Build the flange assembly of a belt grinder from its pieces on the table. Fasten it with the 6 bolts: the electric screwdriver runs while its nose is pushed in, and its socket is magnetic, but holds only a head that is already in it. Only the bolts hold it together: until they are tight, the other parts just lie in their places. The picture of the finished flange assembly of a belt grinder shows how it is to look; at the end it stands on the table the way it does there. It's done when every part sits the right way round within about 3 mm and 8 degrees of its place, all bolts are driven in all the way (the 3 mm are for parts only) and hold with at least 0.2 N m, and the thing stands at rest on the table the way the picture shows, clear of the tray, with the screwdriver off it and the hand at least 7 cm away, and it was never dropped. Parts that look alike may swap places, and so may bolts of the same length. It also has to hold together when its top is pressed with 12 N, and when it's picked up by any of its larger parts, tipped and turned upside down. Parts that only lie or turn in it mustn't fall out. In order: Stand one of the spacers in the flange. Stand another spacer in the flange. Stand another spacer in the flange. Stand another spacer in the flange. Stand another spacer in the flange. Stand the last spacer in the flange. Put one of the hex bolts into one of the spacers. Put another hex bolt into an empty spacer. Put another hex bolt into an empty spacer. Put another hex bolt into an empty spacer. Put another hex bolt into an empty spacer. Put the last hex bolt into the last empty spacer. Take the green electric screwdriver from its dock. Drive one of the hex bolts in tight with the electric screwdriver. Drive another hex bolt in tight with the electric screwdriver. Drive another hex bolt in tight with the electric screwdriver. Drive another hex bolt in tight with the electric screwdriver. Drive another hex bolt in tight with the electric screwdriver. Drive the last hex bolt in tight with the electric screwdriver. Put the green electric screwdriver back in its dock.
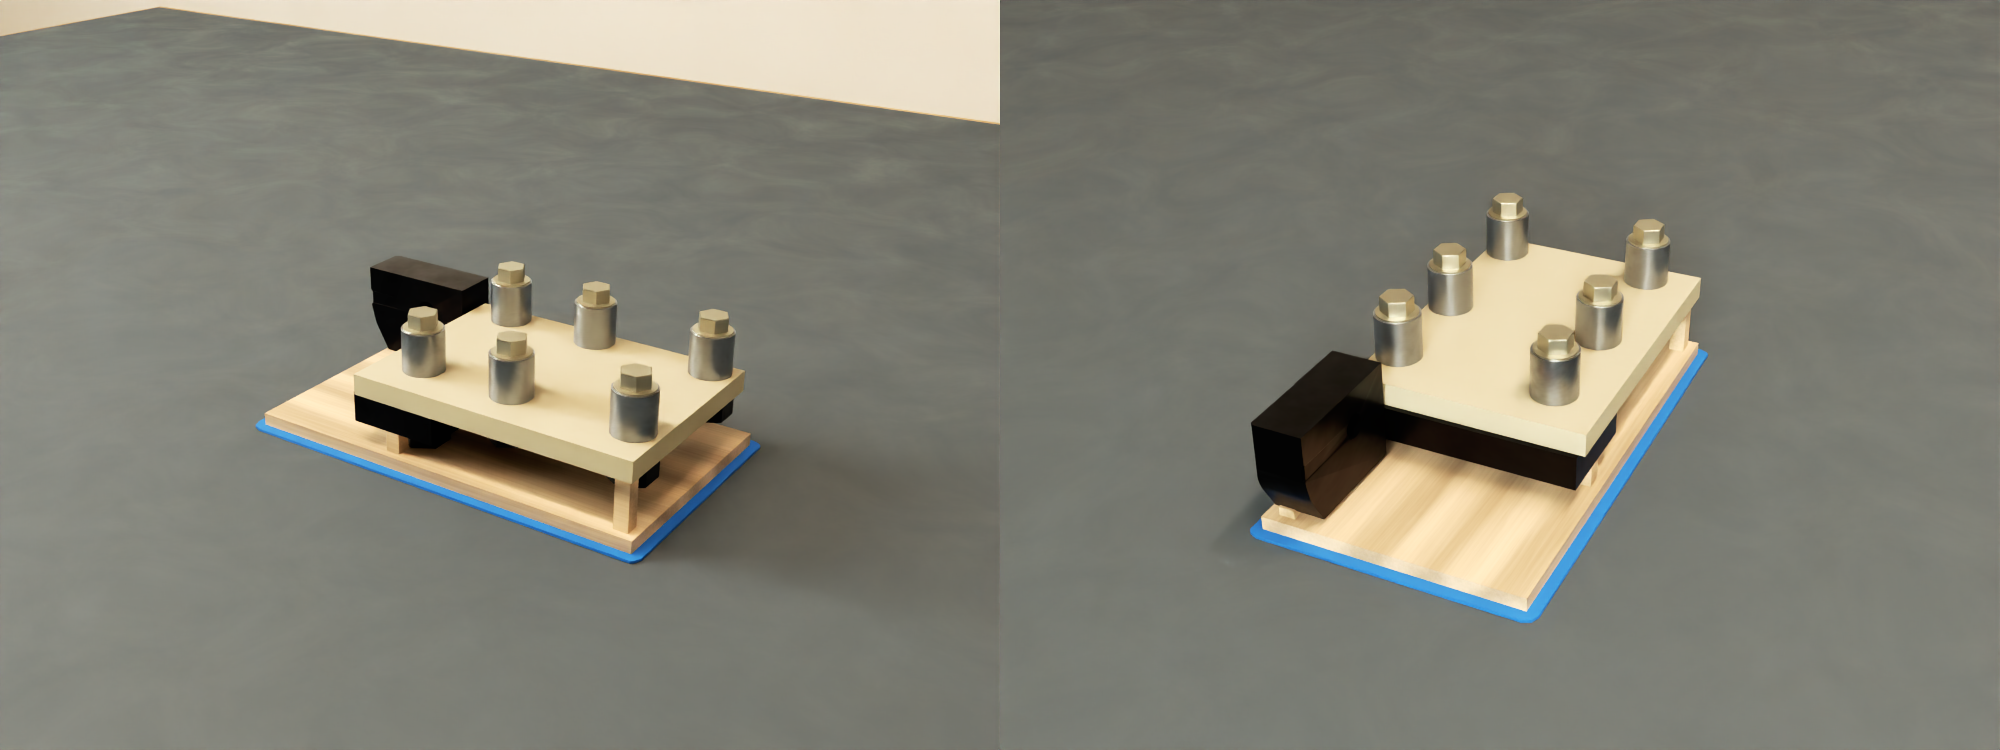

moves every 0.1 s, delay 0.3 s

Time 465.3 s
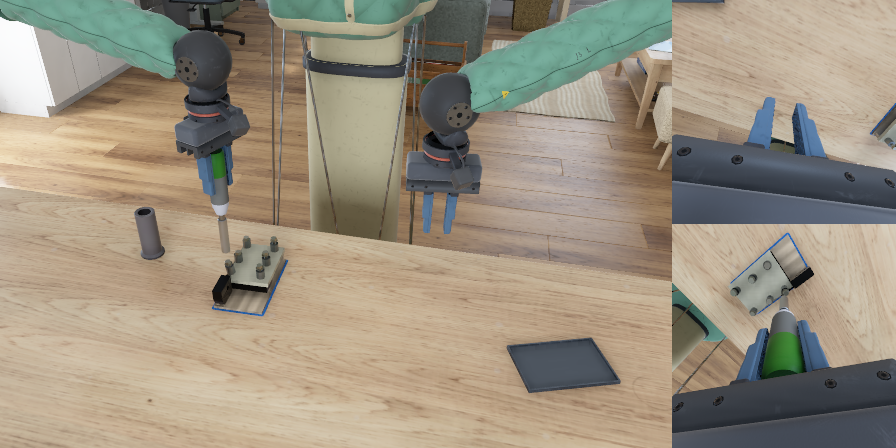C533 R450626470500600500443500418031e341540524 L542636455500600498400500507022e653530485

hold
hold
R499498501
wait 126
R499498501
R495498500
R491499498
R489502497
R490506497
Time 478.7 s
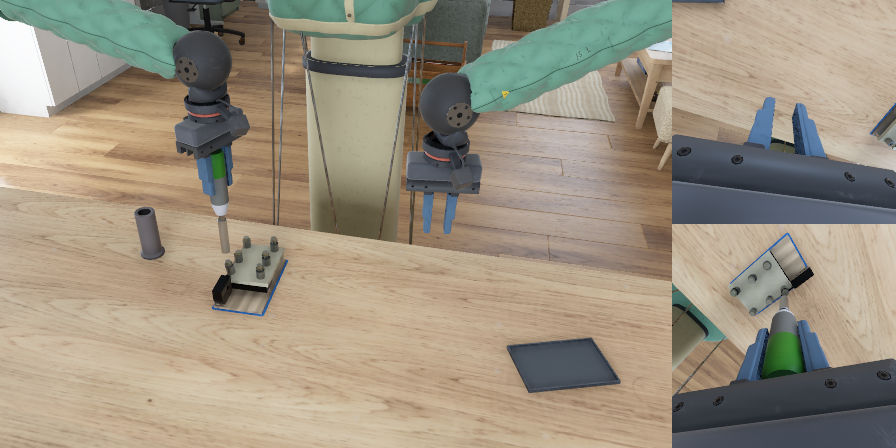C533 R450626470500600500443500417031e341541524 L542636455500600498400500507022e653530485

R494510499
R498513500
R500513501
R500511501
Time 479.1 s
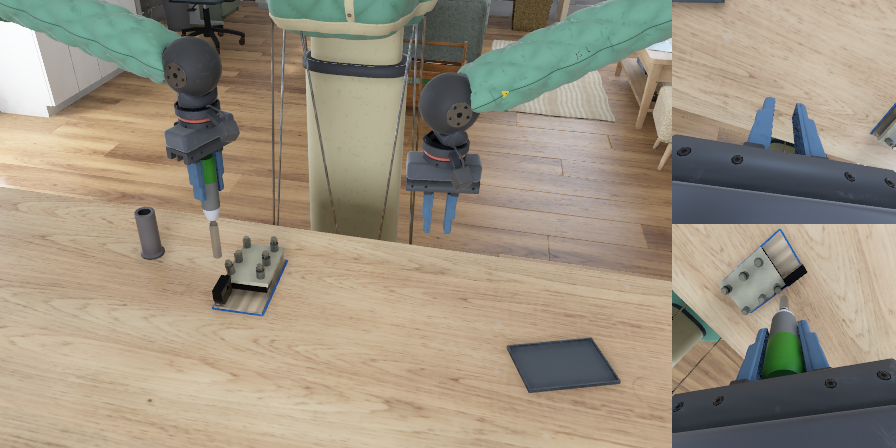C533 R446629468500600500443500418031e339541526 L542636455500600498400500507022e653530485

R501507502
R501502502
R501499502
R501498501
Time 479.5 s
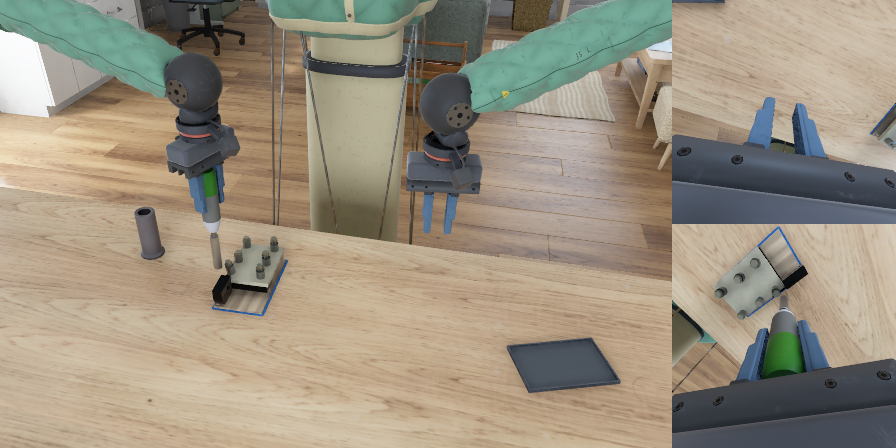C533 R446634468500600500443500418031e340544526 L542636455500600498400500507022e653530485

R502498501
R502498501
R502498501
R502498502
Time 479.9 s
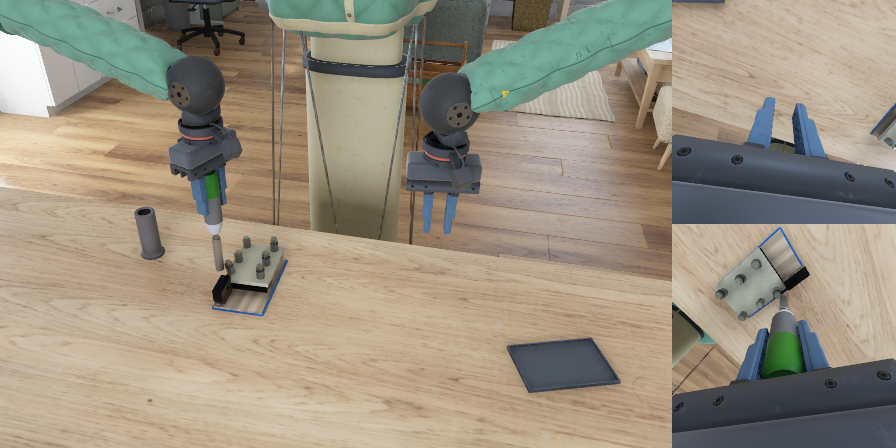C533 R447635468500600500443500418031e340545526 L542636455500600498400500507022e653530485

R502498502
R502499502
R502498502
hold
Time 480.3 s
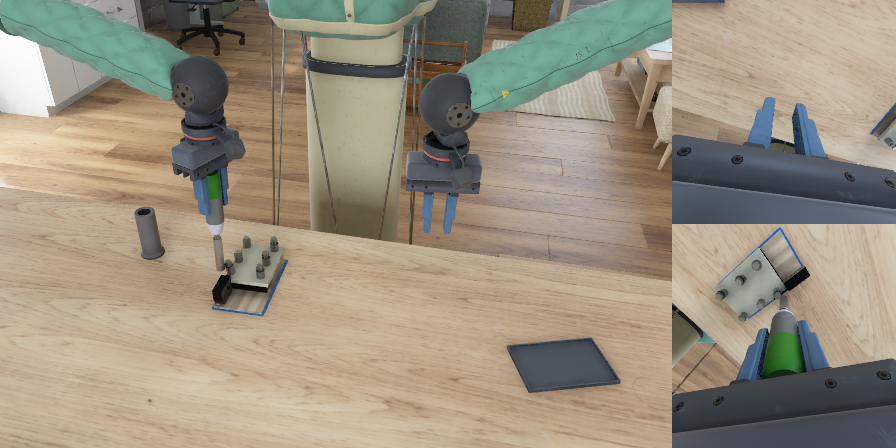C533 R448635468498600500443499418031e341545524 L542636455500600498400500507022e653530485

hold
hold
hold
hold
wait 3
